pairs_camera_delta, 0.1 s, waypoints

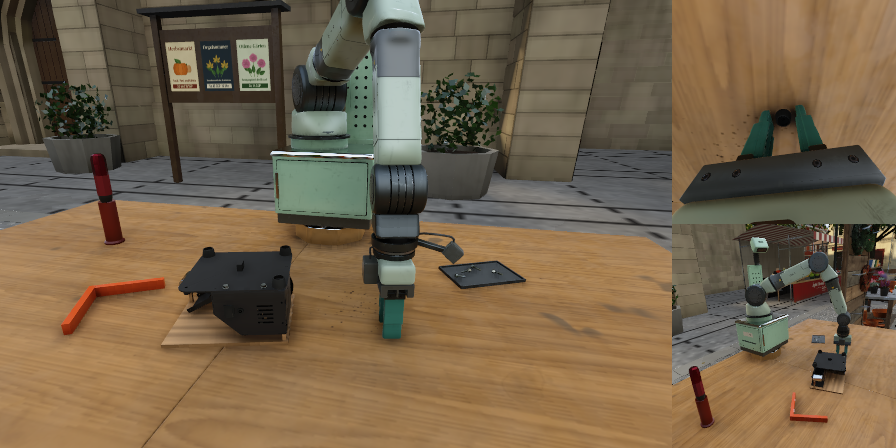R 88 161 587, 0 95 32, 1 32 -95, 33. Camera 353, 0 -95 -32

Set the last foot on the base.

position x=+0 y=+0 z=+0 rotation rx=-0.1 ry=+0.0 rz=+0.0 grip=-30
